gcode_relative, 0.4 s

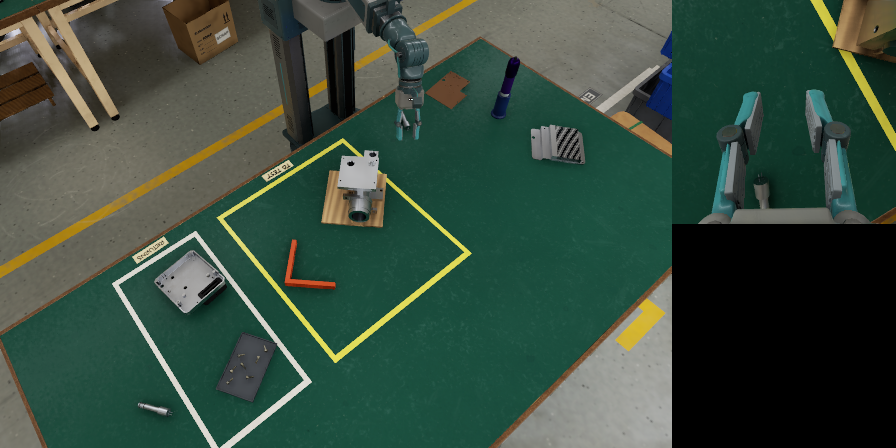R 585 -169 99, 34 -29 -89, -52 -85 8, 36. Base. Camera 1279 -927 1185, -45 31 -84, 62 78 -5

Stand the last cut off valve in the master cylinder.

G91 G1 X-21.3 Y41.7 Z-15.0 A9.4 B10.7 C4.8 S35.5
